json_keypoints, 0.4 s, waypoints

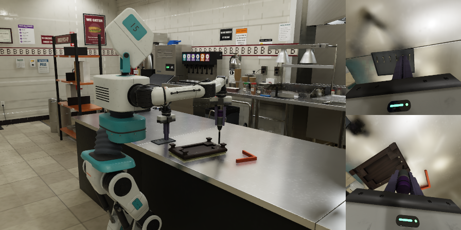R 597 -200 179, 0 0 -100, 71 -71 0, 33. L 474 191 15, 0 0 -100, 100 3 0, 2. Base. Camera -669 -1424 588, 58 79 -20, 80 -60 0
{"right": {"points": [597.2, -200.1, 298.9, 578.3, -180.9, 179.0, 616.0, -218.3, 178.8]}, "left": {"points": [474.1, 191.0, 135.0, 484.9, 191.3, 15.0, 463.4, 190.7, 15.0]}, "base": [0.0, 0.0, 0.000]}

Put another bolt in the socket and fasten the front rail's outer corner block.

{"right": {"points": [597.6, -200.0, 294.0, 590.3, -192.3, 174.0, 604.7, -206.6, 174.0]}, "left": {"points": [470.0, 185.1, 154.7, 484.2, 185.0, 35.2, 464.3, 186.3, 34.5]}}
